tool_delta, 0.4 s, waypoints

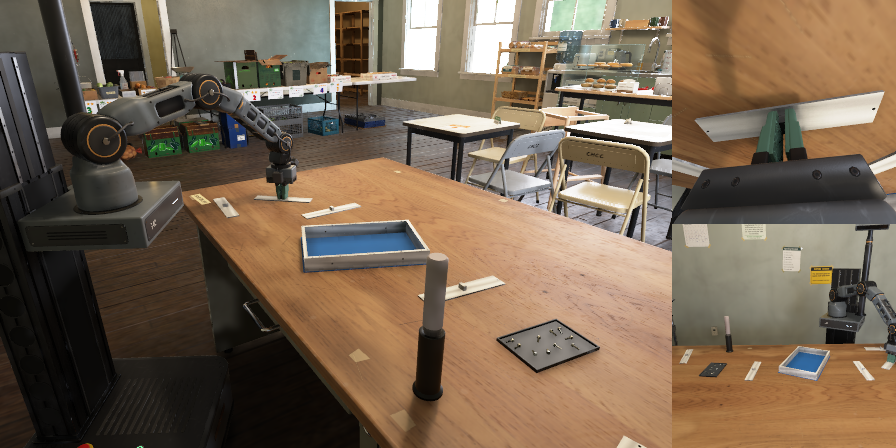R -199 496 1491, 0 100 0, 98 0 -21, 7. Base. Camera 514, -1 38 93, 100 2 0

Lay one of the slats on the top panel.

R500500493500500501493
